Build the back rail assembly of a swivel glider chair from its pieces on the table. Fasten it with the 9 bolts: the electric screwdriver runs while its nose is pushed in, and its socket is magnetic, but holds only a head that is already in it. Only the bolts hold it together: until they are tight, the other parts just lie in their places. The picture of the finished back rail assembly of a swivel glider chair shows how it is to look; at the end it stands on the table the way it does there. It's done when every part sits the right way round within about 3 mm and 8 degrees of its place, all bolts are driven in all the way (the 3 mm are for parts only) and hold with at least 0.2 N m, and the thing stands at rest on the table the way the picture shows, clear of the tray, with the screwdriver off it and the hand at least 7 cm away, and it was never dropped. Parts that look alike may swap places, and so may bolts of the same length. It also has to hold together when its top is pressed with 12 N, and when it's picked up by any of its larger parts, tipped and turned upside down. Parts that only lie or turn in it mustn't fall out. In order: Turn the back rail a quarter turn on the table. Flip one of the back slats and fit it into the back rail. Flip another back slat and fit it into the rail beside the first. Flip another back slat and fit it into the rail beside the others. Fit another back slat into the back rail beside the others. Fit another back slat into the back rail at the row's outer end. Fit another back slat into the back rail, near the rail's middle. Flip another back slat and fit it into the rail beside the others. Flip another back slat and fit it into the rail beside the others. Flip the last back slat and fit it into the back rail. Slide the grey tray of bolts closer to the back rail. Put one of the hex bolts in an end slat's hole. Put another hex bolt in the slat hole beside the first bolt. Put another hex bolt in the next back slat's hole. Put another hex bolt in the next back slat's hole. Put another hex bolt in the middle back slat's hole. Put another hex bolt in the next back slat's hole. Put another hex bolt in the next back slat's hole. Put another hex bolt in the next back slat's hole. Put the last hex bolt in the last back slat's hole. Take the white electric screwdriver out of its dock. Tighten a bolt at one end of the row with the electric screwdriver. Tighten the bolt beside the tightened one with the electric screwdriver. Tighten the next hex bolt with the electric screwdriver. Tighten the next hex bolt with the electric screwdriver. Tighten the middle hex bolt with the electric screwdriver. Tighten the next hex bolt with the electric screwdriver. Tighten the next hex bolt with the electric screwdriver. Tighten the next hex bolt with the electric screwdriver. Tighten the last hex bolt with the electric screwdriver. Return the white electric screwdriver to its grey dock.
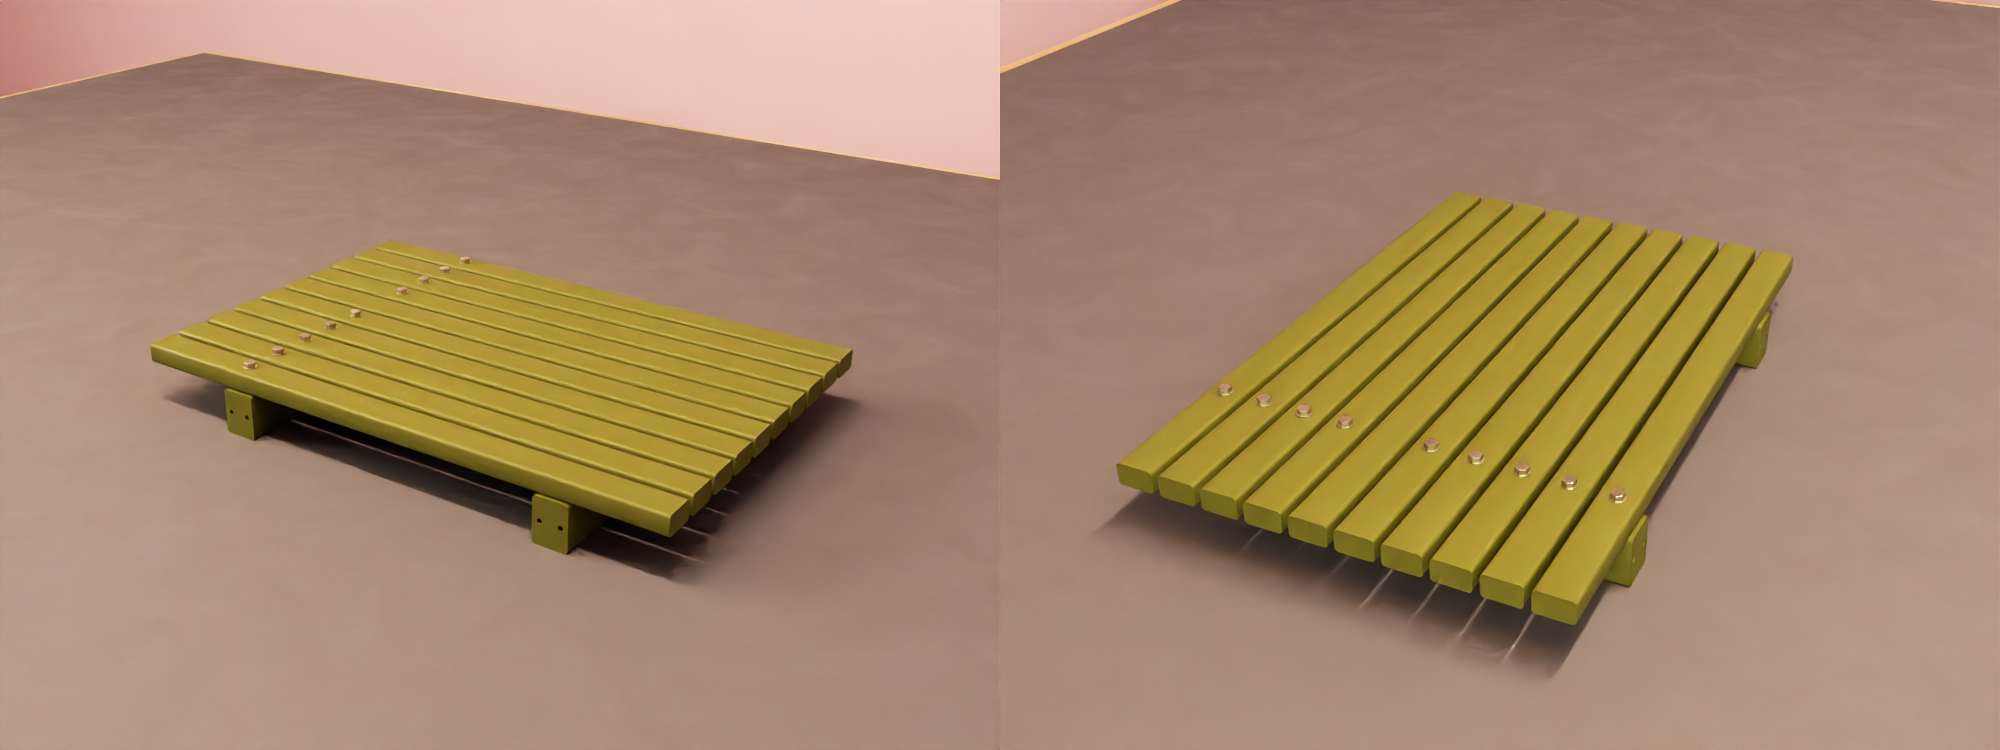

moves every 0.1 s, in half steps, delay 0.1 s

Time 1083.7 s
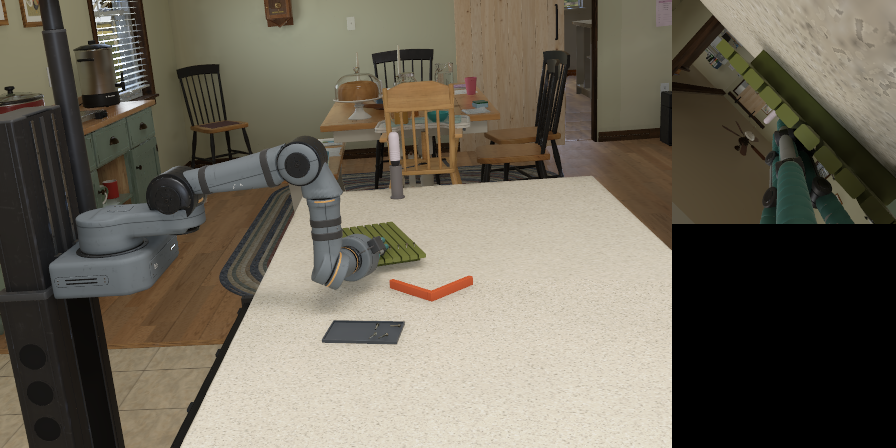C516 R517650711539515591494599487008e478581645

R500498500
R500498500500500500505
R500498500
R500498500
hold
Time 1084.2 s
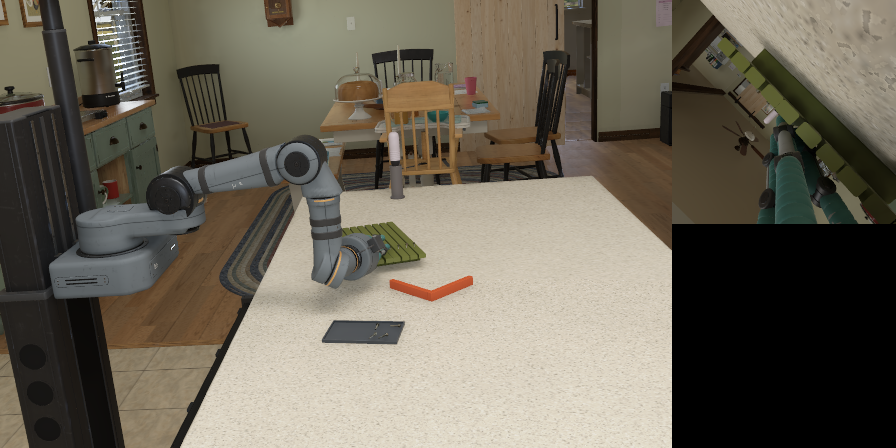C516 R517649711539515591494599487013e478580645

hold
hold
hold
hold
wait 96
R500496500500500500504
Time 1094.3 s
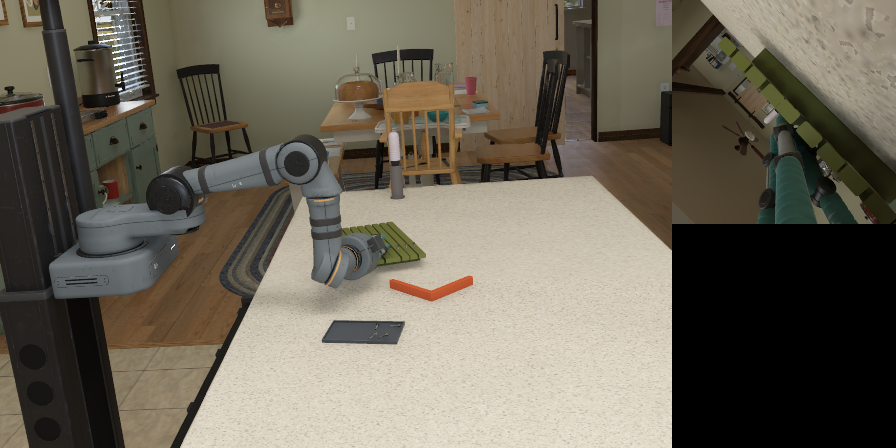C516 R517649711539515591494599487013e478580645

R499488498
R499480492499500503496
R497476477494500507500
R495476458488502514500
R492482434483502520500
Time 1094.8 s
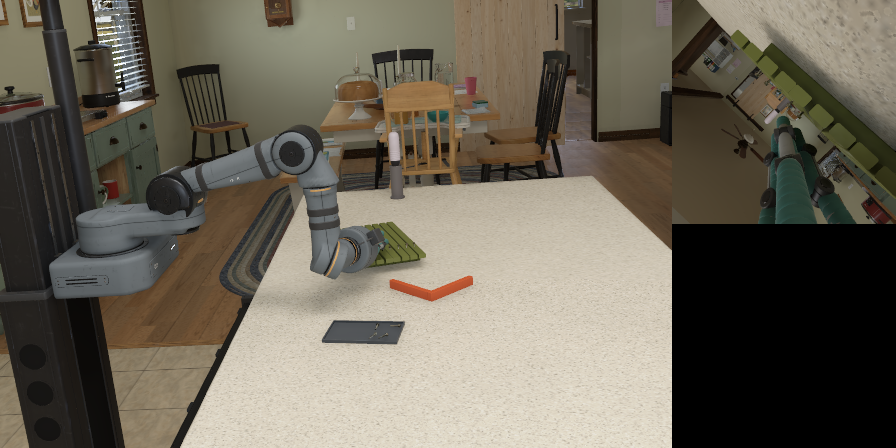C516 R516644706539521590488598482009e475571642

R489490418480504524500
R489498407477504527500
R491506402474506531500
R491508397471508530500
R489510398471508530500
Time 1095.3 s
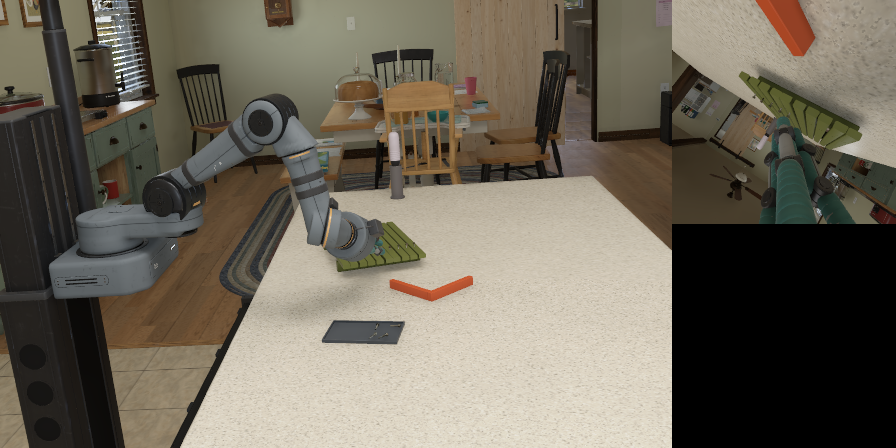C516 R513644680535550579463585463008e463554631

R489510398473510529500
R490510400472510527500
R490510400471510528500
R492510399471512528500
R494510400470514526500
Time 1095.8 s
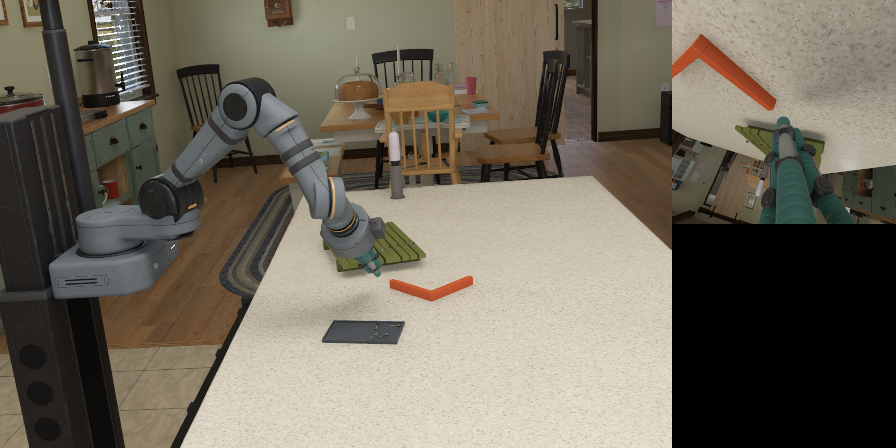C516 R510646652526576560439560449008e455547626

R499510400469514524500
R504506403469516524500
R505506400468516522500
R504506398468516522500
R503508394468516522500
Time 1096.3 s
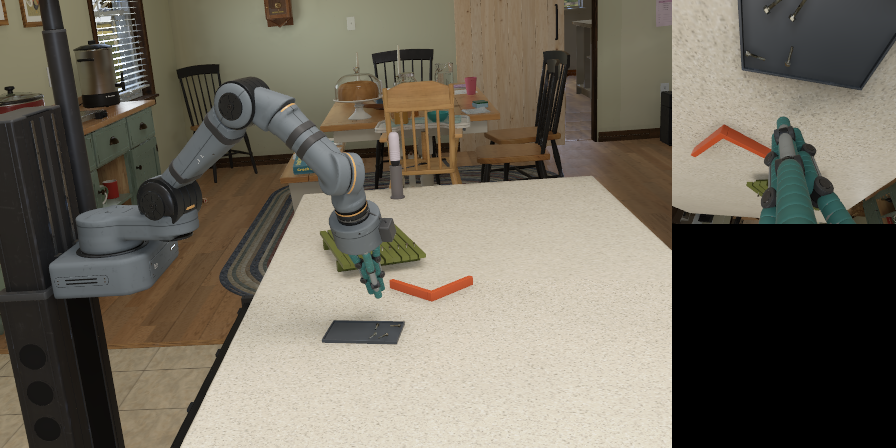C516 R511648624514594532421530447008e455548623

R499510396467516520500
R498510399468516518500
R498506409471516514500
R501506426474512511500
R500504450480508509500
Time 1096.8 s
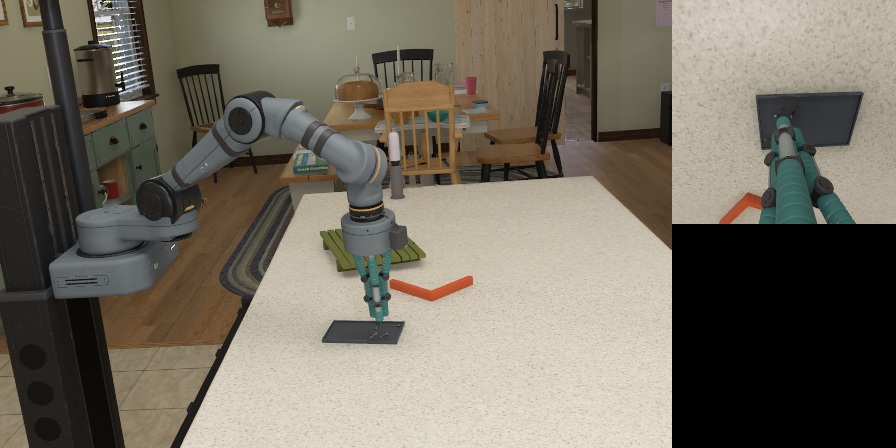C516 R511649599502600505411504455008e460555620

R501504471487506505500
R502502488494502502500
hold
hold
hold
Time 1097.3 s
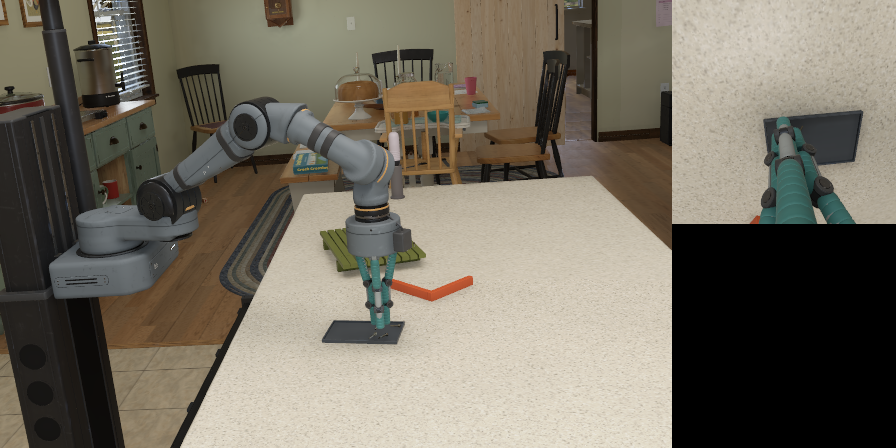C516 R511650595500600500410500457008e461557620

hold
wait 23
R501502502500504500506
R504506509500510500500
R507512521500518500500
R513518531500528500500
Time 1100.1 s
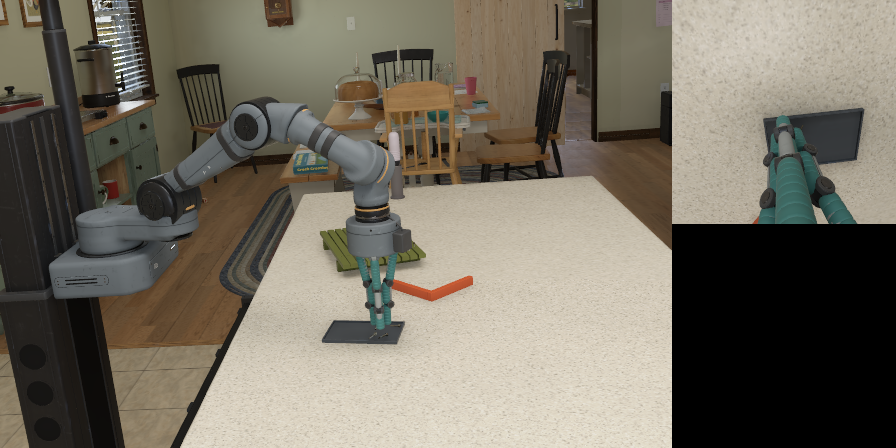C516 R511651596500600500408500462014e462557622

R513520531500530500500
R511522526500524500500
R506518515500514500500
R502512506500506500500
R500506500
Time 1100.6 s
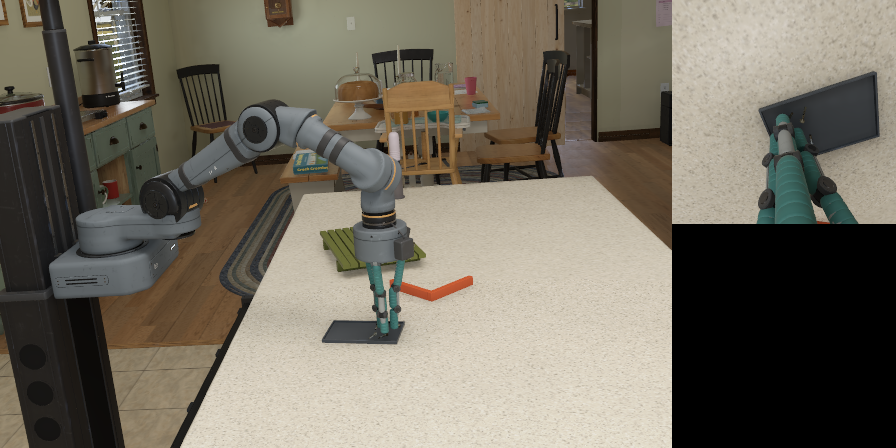C516 R514656603500600500402500481014e465559625

hold
hold
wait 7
R500502500
hold
R498506501
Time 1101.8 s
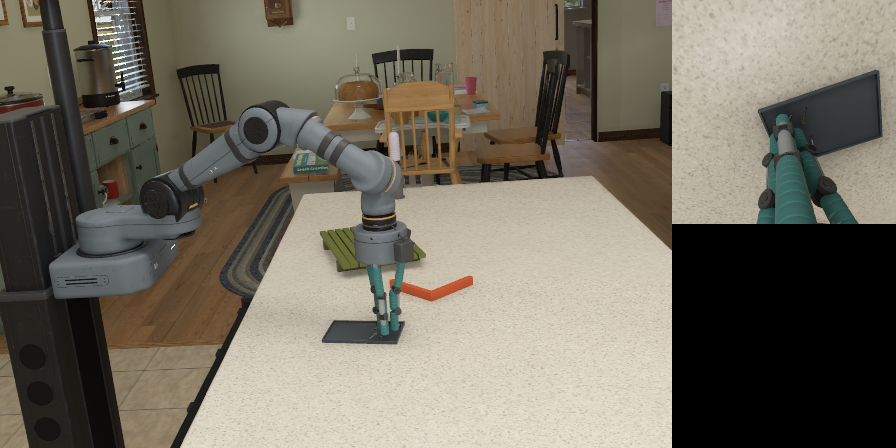C516 R514657603500600500402500482014e465559625

R498508501
R500510500
R500510500
R500508500
R498508501
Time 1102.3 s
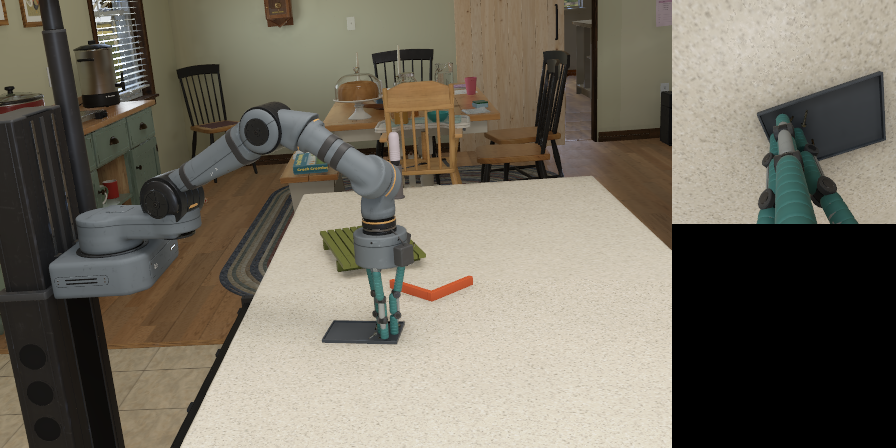C516 R514659603500600500402500482014e465560625

R498510501
R500500500
hold
hold
hold
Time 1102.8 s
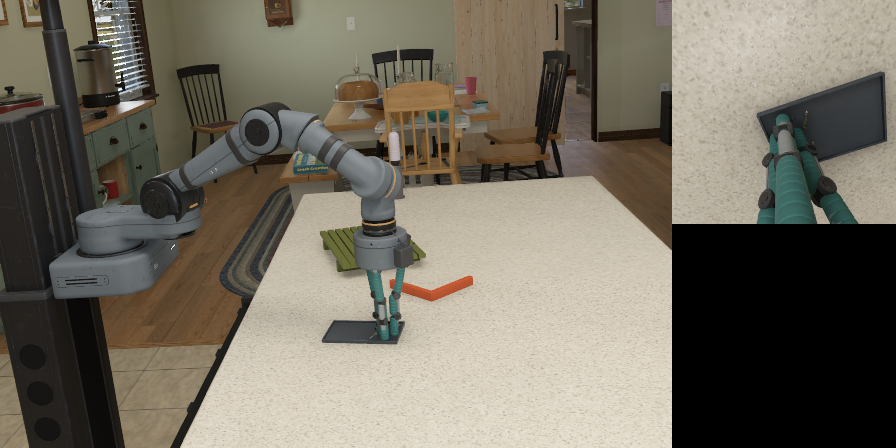C516 R514659603500600500402500482014e465560625

hold
hold
R500500500500500500495
hold
hold
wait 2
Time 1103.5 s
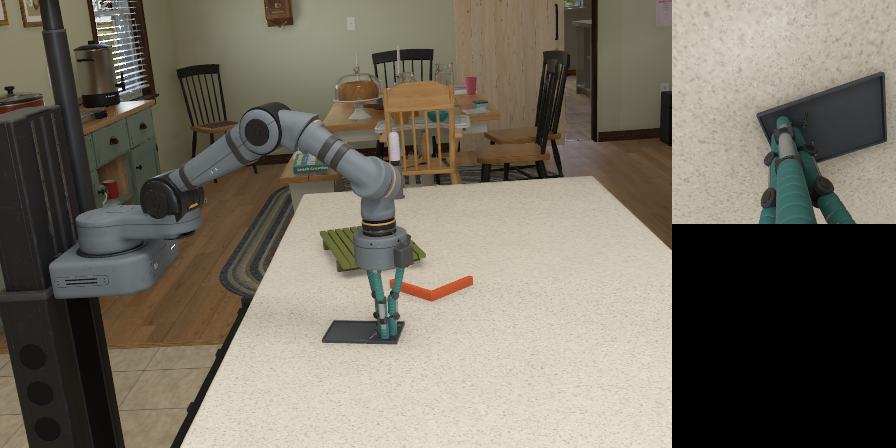C516 R514659603500600500402500482008e465560625

hold
hold
hold
hold
hold
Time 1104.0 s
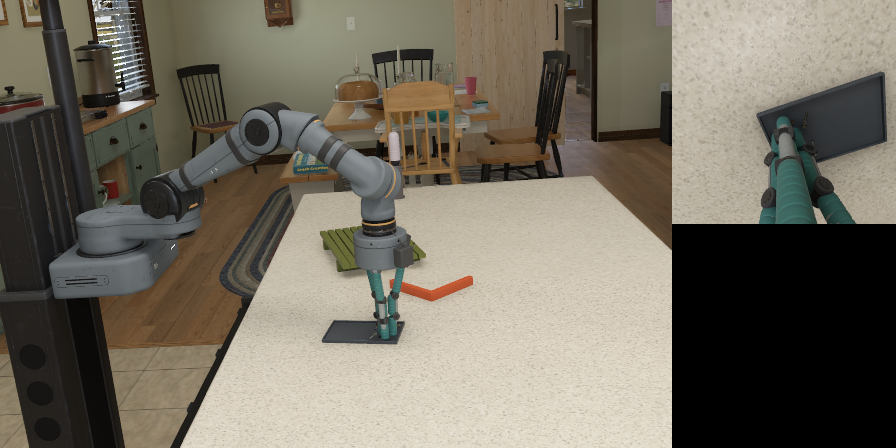C516 R514659603500600500402500482008e465560625

hold
hold
hold
R499500503
R498500505
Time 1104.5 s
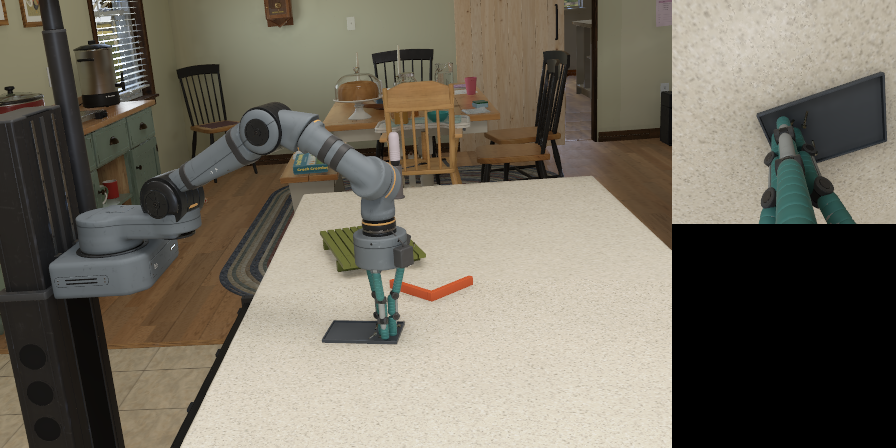C516 R514659603500600500402500482008e465560625

R492500508
R487500510
R483500512
R483498512
R484500513
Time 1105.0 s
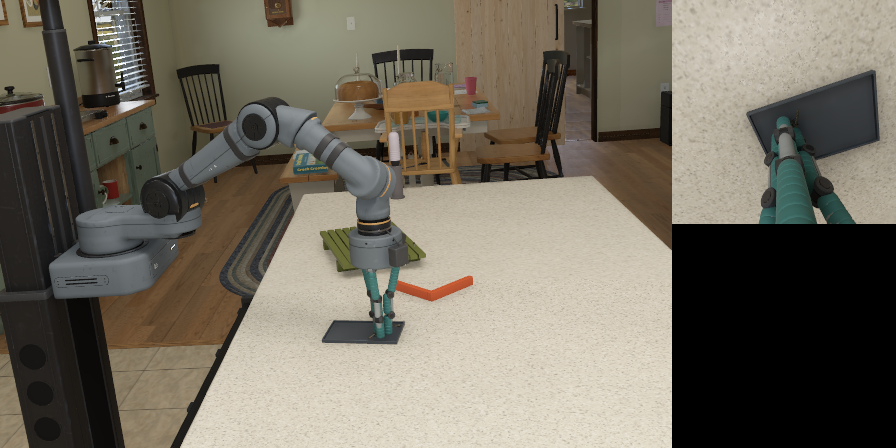C516 R510659605500600500402500482008e463556627

R486500513
R486500513
R486500513
R484500513
R484500513
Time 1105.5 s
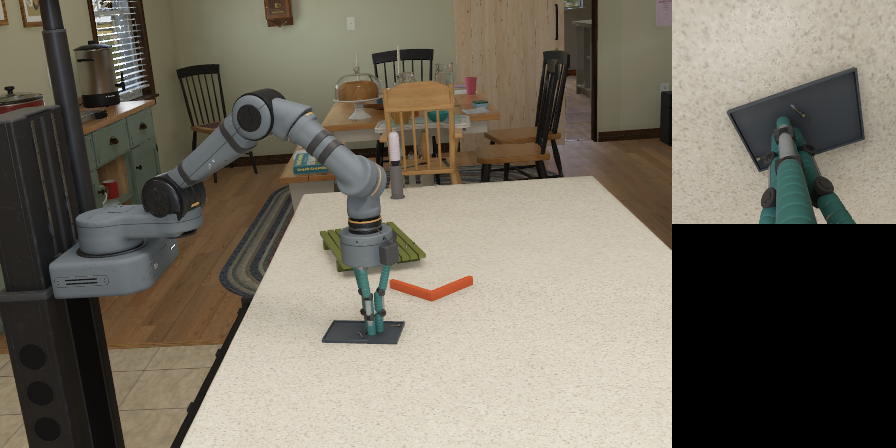C516 R507659609500600500402500481008e461553630

R486500513500500500497
R486500513
R486500513
R486500513
R489500509
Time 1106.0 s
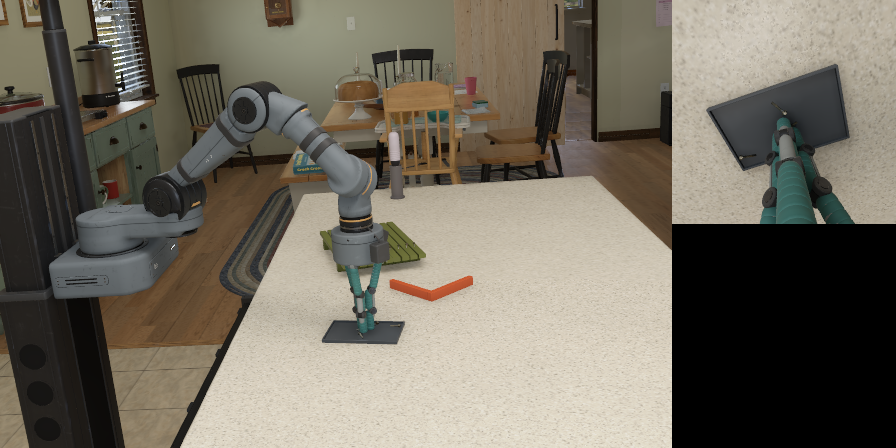C516 R503659612500600500402500481005e459550632

R492500508
hold
R499500503500500500506
R500500500
hold
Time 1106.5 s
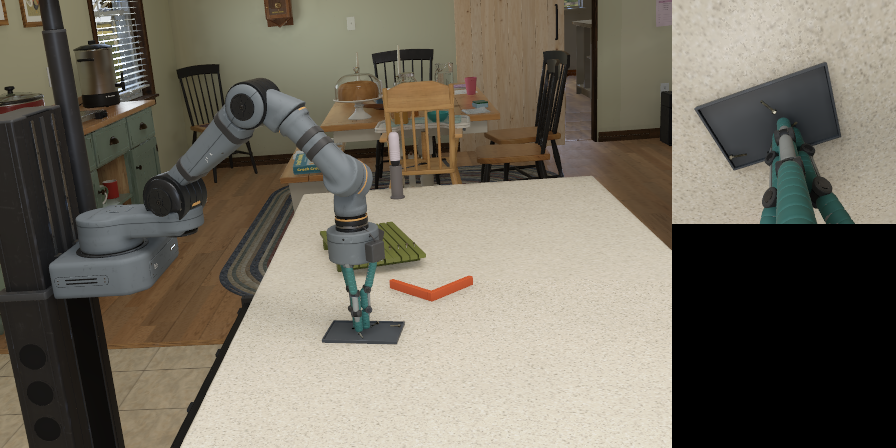C516 R501659614500600500402500482012e458549633

R500500500501500502497
hold
hold
hold
hold
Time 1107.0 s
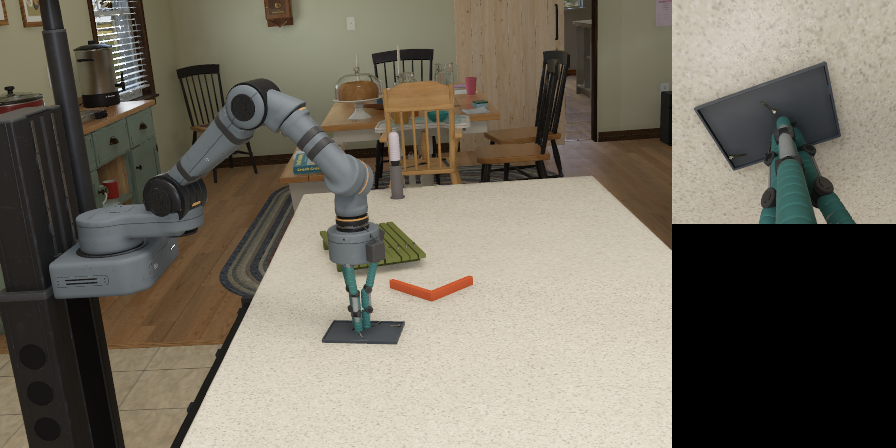C516 R501659614500600500402500482008e459549633

hold
R500500500500500500503
R500496500
R500490500
R496480495
R491472489
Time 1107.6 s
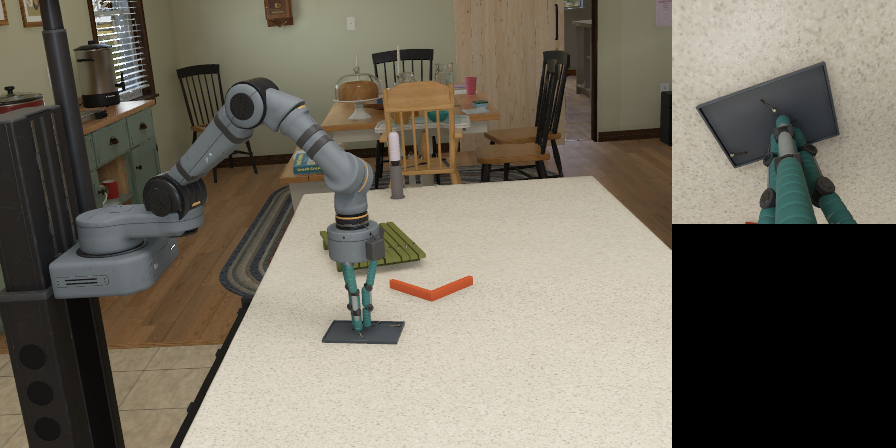C516 R501657613500600500402500481011e458548633

R486466478
R481466471501500502504
R484472477
R489482485
R495492493
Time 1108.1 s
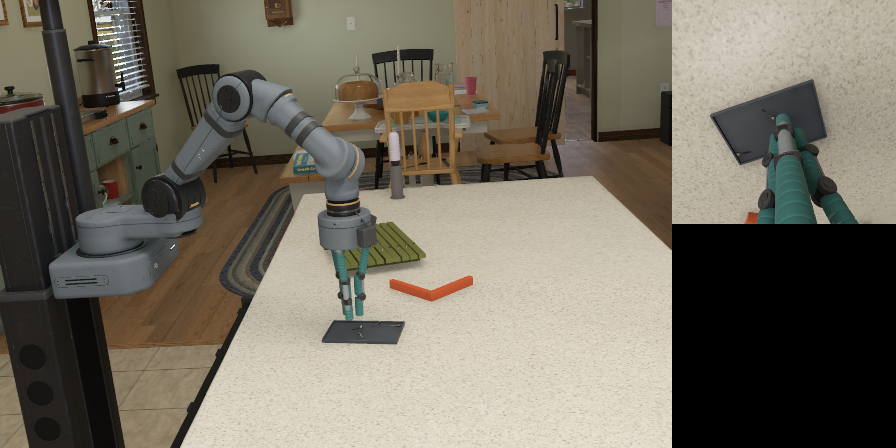C516 R497649608499600500402499482015e453544630

R498498496500500500497
hold
hold
hold
hold
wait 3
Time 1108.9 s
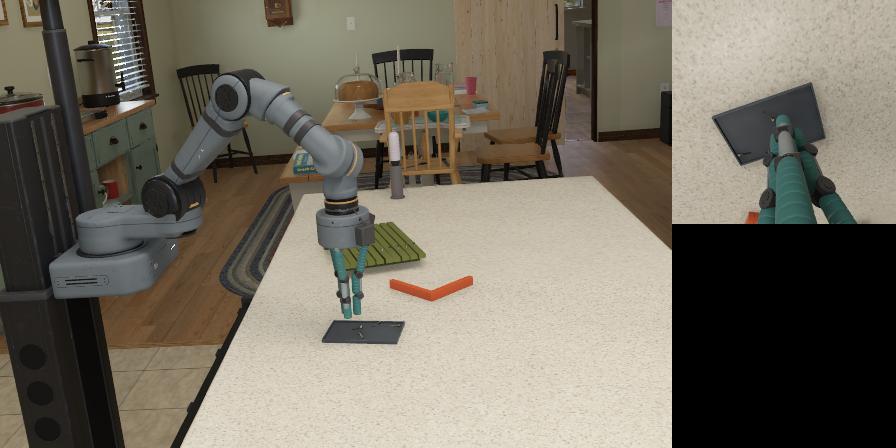C516 R497648607499600500402499482012e452544630

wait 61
R500502500500500500504
hold
R501504502
R501506502500500500496
R499506503
R498504501
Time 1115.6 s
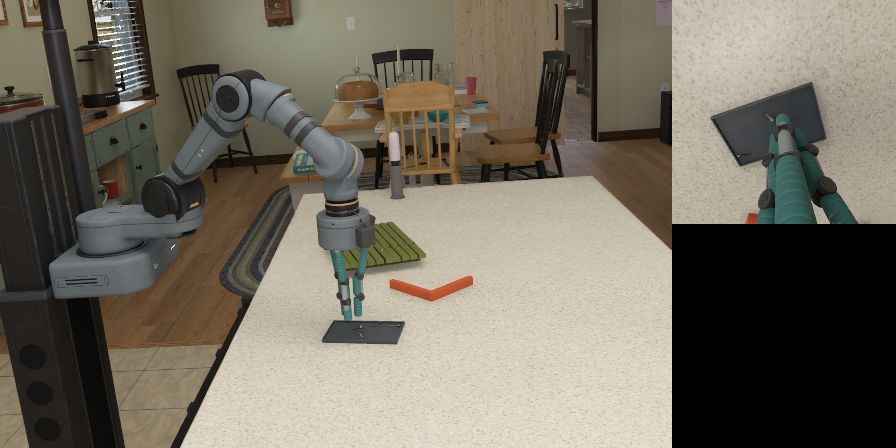C516 R497650608499600500402499482013e453544630

hold
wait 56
R501502502
R505506507500504500500
R510510513500506500500
R516516522500510500500
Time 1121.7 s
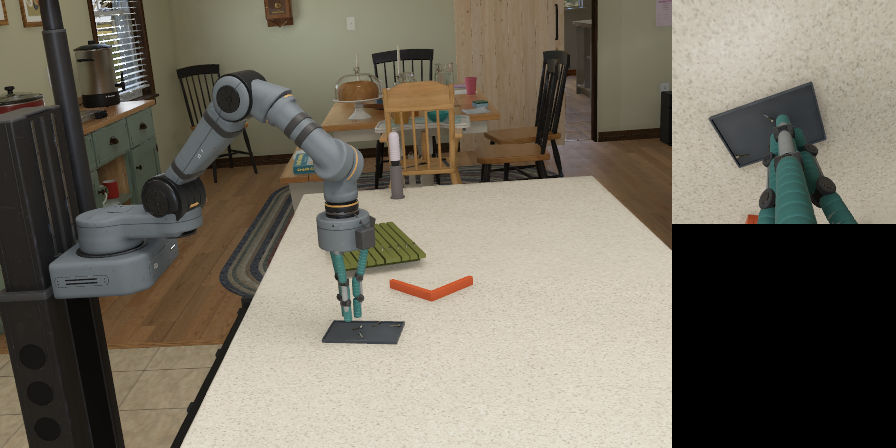C516 R497651609499600500401499483013e454545631

R519522524499512498500
R516522522497510499500
R511518515498506501500
R505514507
R501508502
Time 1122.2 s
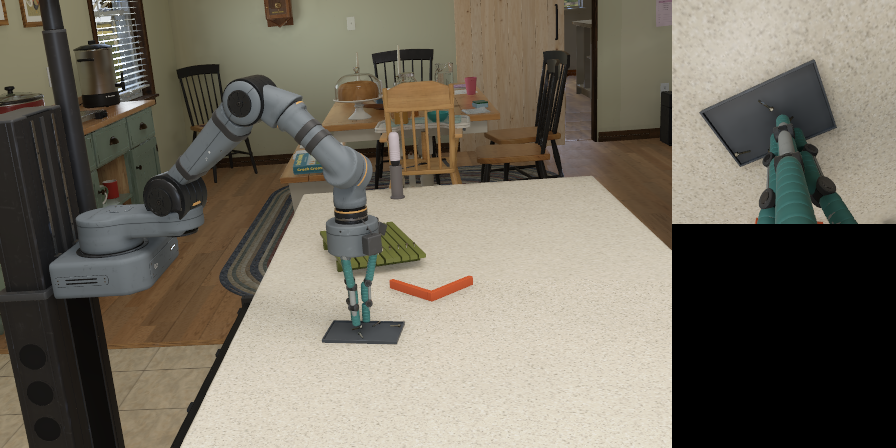C516 R501656614499600499400499491013e458548634

R500502500
hold
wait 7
R500502500
R501502497
R501504497
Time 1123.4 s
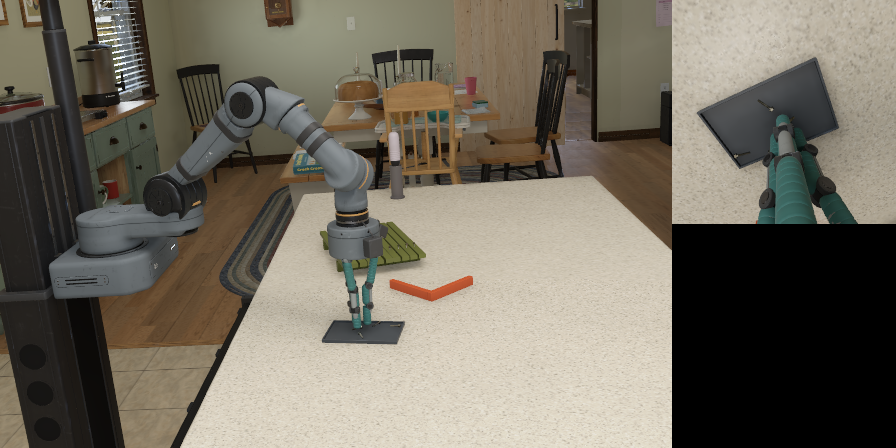C516 R501657614499600500400499491013e458548633

R501506497
R500508500
R501510502
R501510502
R500508500
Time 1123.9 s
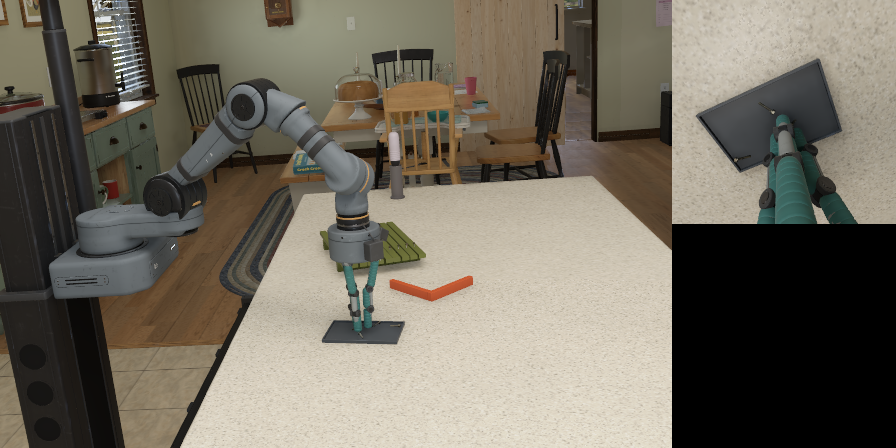C516 R501659614499600500400499491013e459549633

R500500500
hold
hold
hold
hold
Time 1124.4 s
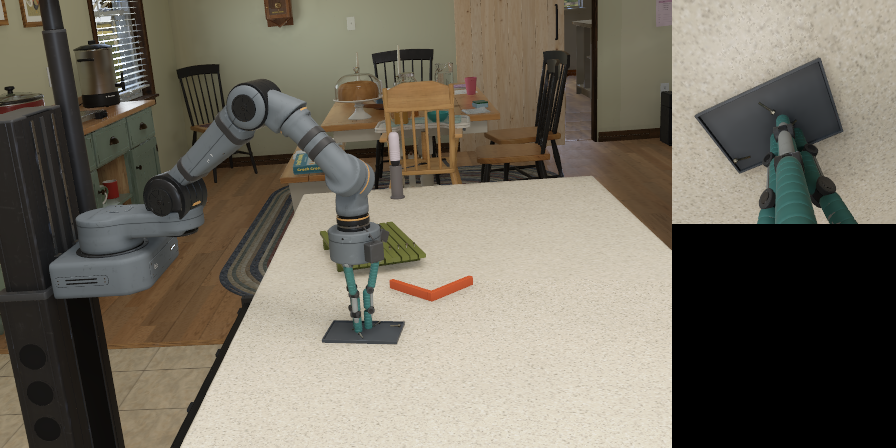C516 R501659614499600499400499491013e459549633

hold
R500500500500500500497
R499502498
hold
R499502498
R500504500500502500491
hold
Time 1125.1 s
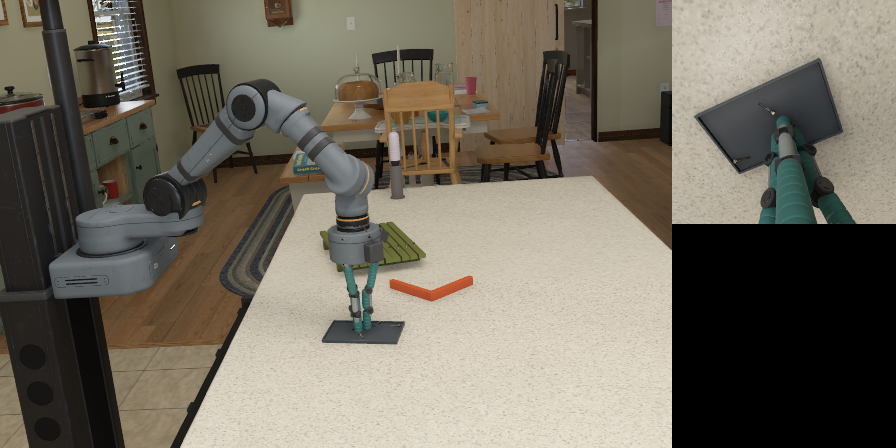C516 R501659613499600500400499491007e459550633

hold
hold
hold
R497504499
hold
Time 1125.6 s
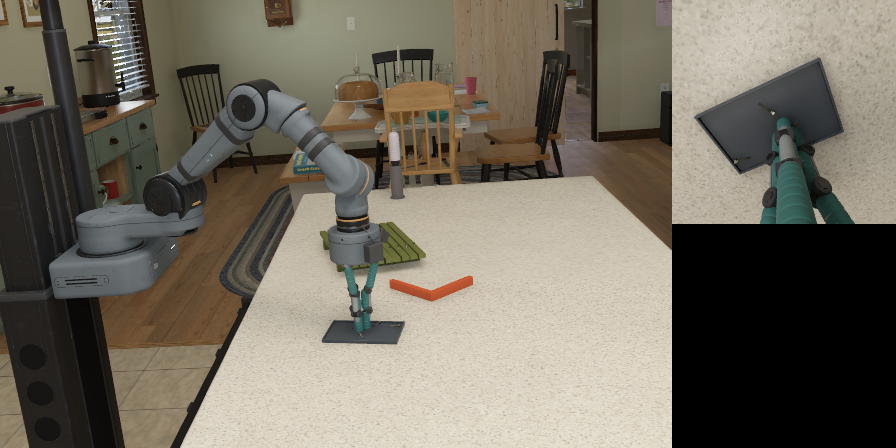C516 R501659614500600500400500492005e459549633

hold
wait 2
R500504500500500500514
R500504500500500500505
R498504501
hold
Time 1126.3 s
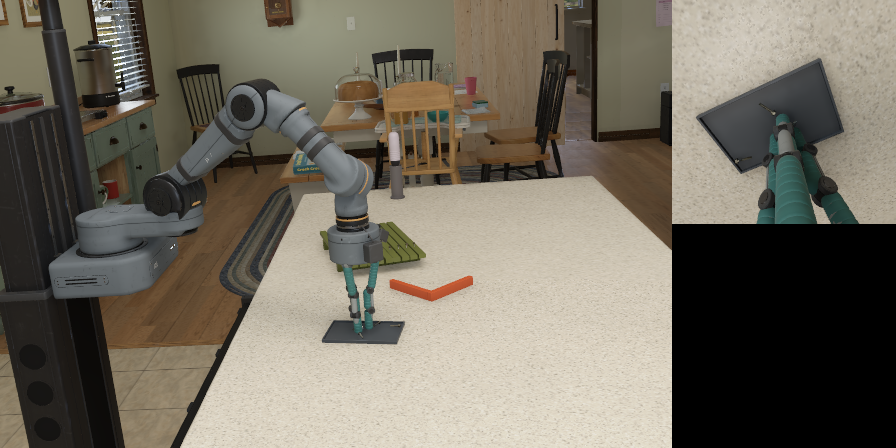C516 R501659613500600500400500492010e459549633

hold
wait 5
R500506500500498500489
hold
hold
R498504501
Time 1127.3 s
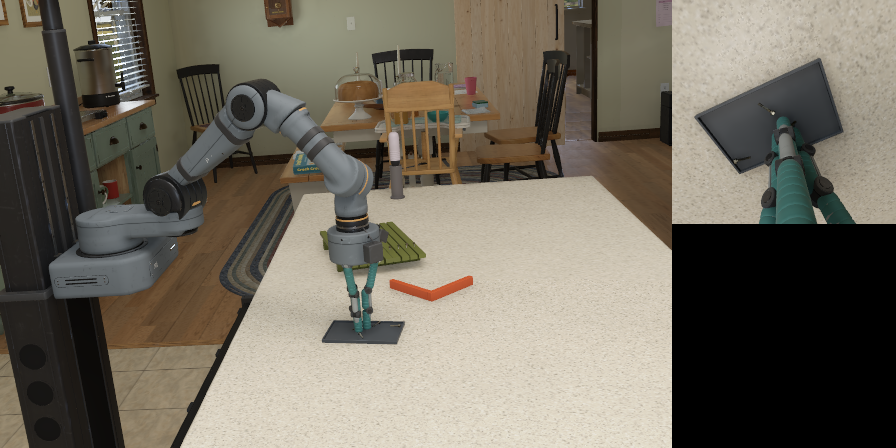C516 R501659613500600500400500491006e459549633

hold
hold
hold
hold
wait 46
R500496500
